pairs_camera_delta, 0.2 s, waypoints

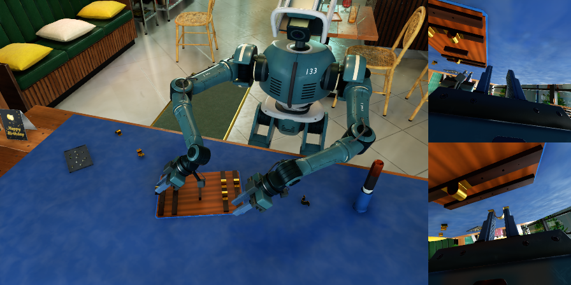R -193 158 1123, -69 57 45, -3 60 -80, 19. L 72 206 1006, -70 57 44, 4 64 -76, 30. Base. Camera 1663, -3 -76 -64

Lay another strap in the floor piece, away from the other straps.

R: position x=+10 y=+17 z=+0 rotation rx=+3.4 ry=-3.7 rz=-2.8 grip=-3 | L: position x=+0 y=+0 z=+0 rotation rx=+0.1 ry=+0.0 rz=+0.0
